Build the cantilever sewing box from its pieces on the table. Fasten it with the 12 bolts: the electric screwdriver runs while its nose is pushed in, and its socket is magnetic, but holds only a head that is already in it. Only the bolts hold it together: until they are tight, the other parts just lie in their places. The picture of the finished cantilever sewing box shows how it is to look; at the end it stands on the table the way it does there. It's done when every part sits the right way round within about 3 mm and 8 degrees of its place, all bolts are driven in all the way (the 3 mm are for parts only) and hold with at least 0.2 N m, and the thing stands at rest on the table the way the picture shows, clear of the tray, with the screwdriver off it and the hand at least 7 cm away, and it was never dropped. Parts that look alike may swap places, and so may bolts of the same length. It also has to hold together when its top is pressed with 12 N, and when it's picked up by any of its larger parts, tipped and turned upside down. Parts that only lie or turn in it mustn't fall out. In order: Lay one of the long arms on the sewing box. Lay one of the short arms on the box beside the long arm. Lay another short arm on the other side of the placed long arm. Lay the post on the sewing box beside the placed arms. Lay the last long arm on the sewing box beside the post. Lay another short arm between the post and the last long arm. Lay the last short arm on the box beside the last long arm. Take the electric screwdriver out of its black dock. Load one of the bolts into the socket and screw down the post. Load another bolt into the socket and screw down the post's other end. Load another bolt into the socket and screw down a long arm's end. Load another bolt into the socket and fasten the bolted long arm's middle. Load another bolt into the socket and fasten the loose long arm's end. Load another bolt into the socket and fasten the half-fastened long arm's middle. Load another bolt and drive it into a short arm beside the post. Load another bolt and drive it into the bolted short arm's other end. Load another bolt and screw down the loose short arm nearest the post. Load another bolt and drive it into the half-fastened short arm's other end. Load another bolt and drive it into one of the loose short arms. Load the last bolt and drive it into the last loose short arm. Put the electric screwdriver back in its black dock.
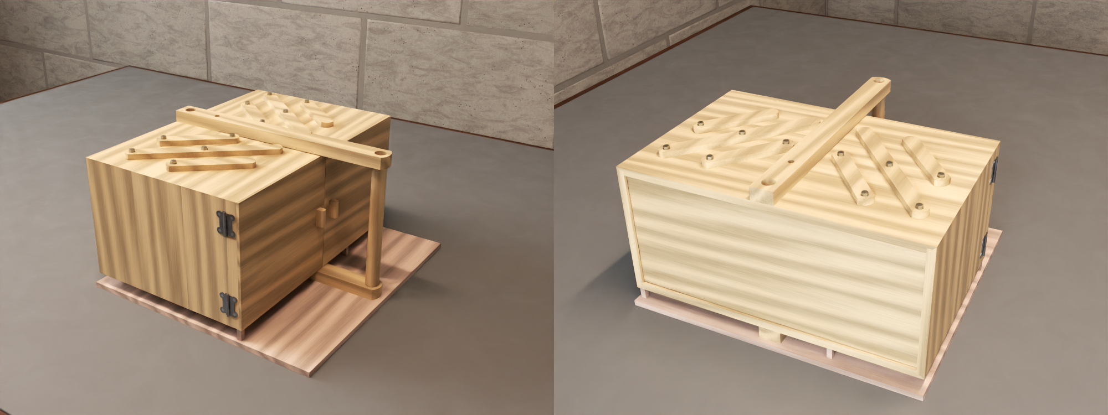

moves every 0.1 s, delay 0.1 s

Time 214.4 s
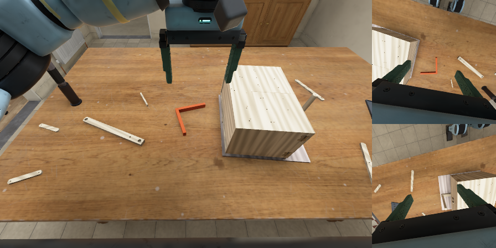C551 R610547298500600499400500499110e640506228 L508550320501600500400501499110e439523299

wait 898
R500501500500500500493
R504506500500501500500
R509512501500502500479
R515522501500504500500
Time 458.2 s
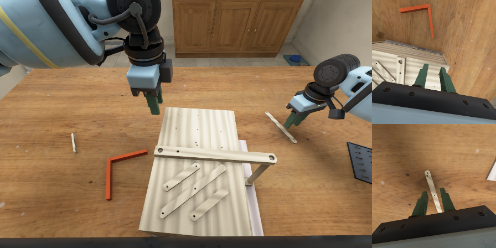C551 R596612339499600497406498467031e628556270 L483570320500600500508500600029e411530295

R501512501
R501506500
hold
R500500500
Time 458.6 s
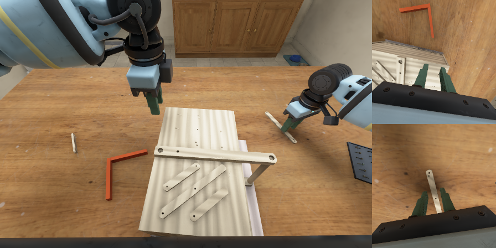C551 R597618340500600499407500463031e628558269 L483571320500600500508500600029e411530295

hold
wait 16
R500503500
R500508501
R500511502501501500500
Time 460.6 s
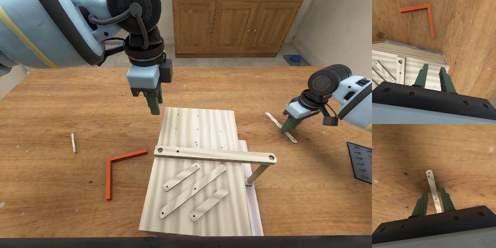C551 R597619340500600499407500464031e628559269 L483571320500600500508500600029e411530295

R500510501
R500508500
R500506500
R500504501
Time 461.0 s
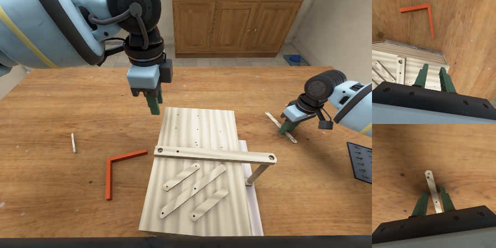C551 R597623340500600500407500464031e628560269 L483571320500600500508500600029e411530295

R500502501
hold
R500500500500500500469
hold
hold
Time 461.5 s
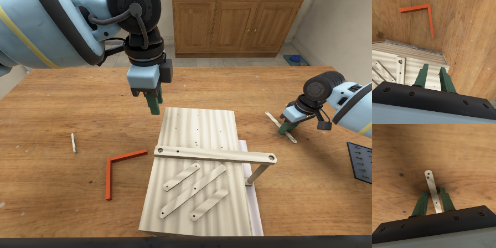C551 R597624340500600500407500464031e627561270 L483571320500600500508500600029e411530295

hold
hold
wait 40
R500499500 L500499501499500499500
R500495500 L500498502498500497500
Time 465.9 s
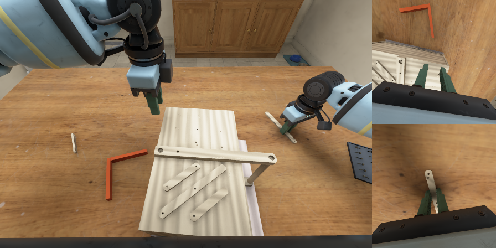C551 R597624340500600500407500464014e627561269 L483571320500600500508500600029e411530295

R499488500 L500496504497499494500
R497480501501499501500 L500493507494499489500
R491474501502499503500 L500490509492499486500
R481471502504499507500 L500488510491498484500
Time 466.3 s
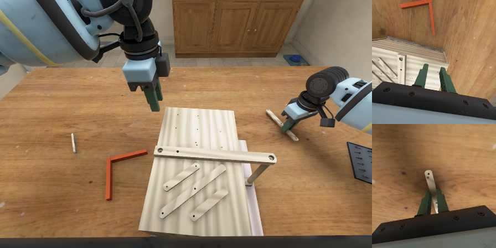C551 R596619341499600501407500464014e628559269 L483569322509599495507505600029e409531295

R471469503506499511500 L501487510490498484500
R463467503508498514500 L500486510490499484500
R458467503509498516500 L500486511490499483500
R456467504510498516500 L500486511490498483500
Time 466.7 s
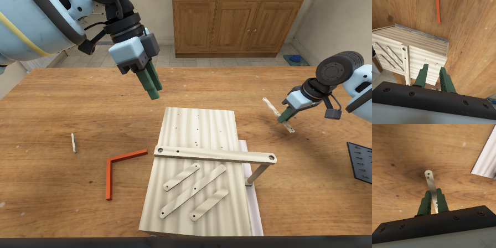C551 R585605342485598509408489461014e629557268 L483563326532593481507517598029e405536294

R455467504510498516500 L500486511491498484504
R455466503510497516500 L500485511491498484500
R455467501510497517500e500499500 L500485510490498484500
R456467501510498517500 L500485510490499483497
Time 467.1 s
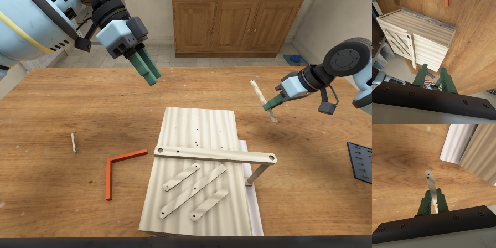C551 R566591343462590522414475456014e629557268 L483556331555578470510529595033e404540294

R457466501510498516500 L500484510491499483500
R458466501510498516500 L500484511491498484500
R458466501510498516500 L500484511490498484500
R457467500510497517500 L500484511490498484500
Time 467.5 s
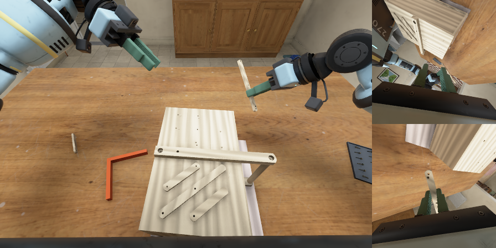C551 R547576343441574533423462449014e628558269 L483549335572558462517539591030e406544294

R455469499510497517500 L499484511490498484500
R454472497510498516500e489509509 L498484511491499483500
R454473495510498516500 L497484512491499483500
R455473495510498517500 L497484512490498484500
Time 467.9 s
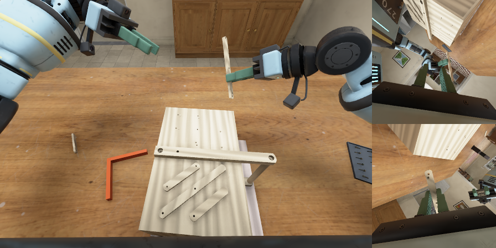C551 R528563343425552540435453440014e624562273 L482542340584532457525546585030e410548295

R455473496510498517500 L499484511490498485500
R455472496510498516500 L502486509492498486500
R456472495510498516500 L506489505494499489500
R458473494510498515500 L511492500496500493500
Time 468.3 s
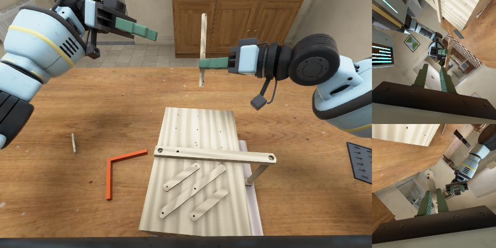C551 R508551341414527543449448431014e615568279 L482536345590507457534551579030e414551296

R464477495508498513500 L514496496498500497500
R474484497506499510500e479511508 L513499495
R484490498504500507500 L508500497
R493496499 L504500498
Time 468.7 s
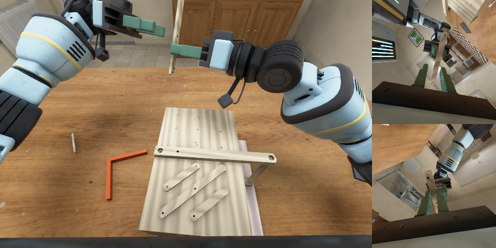C551 R493541339410504543461449423014e604575284 L487534344590499457537551577030e416554297

hold
hold
hold
hold
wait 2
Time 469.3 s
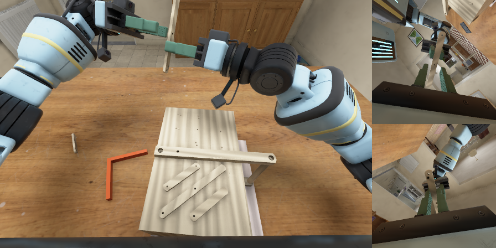C551 R491540339410501543463449423014e602576284 L488534344590500457537551577030e416554297

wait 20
L503501499
L508501496500500499500
L511502495
L510501496
L508501497
